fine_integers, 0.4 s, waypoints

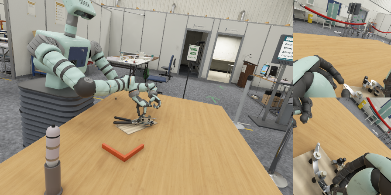R 565 -59 52, 0 1 -100, 93 -37 0, 3, tips 13 31 104, 20 47 105, 5 48 105. L 615 41 73, -22 -84 -50, -97 25 0, 4, tips 14 -27 91, 15 -52 92, 5 -36 62. Base. Camera 739 -944 449, -16 94 -30, 97 21 14
56513,-5873,5170,-25958,-17587,-143,340,1251,3133,10398,2012,4704,10490,518,4763,10517,61513,4053,7328,13408,-17384,7757,441,1434,-2712,9082,1495,-5212,9163,525,-3613,6191,0,0,0

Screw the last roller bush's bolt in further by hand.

56449,-5876,5049,-26412,-16930,0,46,1348,3388,10330,1965,4640,10528,518,4733,10480,61505,4032,7339,13407,-17386,7757,453,1438,-2703,9084,1490,-5223,9169,519,-3628,6171,-3,-7,0
